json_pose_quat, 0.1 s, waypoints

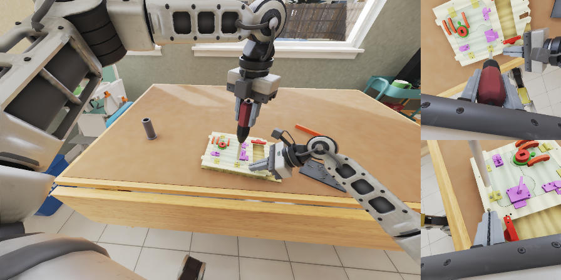R 459 -12 52, 0 71 -71, 100 0 0, 2. L 465 47 238, 1 -1 -100, -42 -91 1, 34. Base. Head 20 42. Camera 119 28 457, 70 25 -67, 34 -94 0
{"right": {"position": [0.459, -0.012, 0.052], "rotation": [0.270, -0.654, -0.652, -0.272], "gripper": 0.002}, "left": {"position": [0.465, 0.047, 0.238], "rotation": [0.006, 0.976, -0.216, 0.004], "gripper": 0.034}, "base": [0.000, 0.000, 0.000], "head": [0.342, 0.732]}

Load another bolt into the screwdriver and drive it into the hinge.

{"right": {"position": [0.461, -0.014, 0.069], "rotation": [0.271, -0.656, -0.651, -0.270], "gripper": 0.000}, "left": {"position": [0.464, 0.047, 0.240], "rotation": [0.005, 0.976, -0.218, 0.003], "gripper": 0.000}, "head": [0.339, 0.732]}
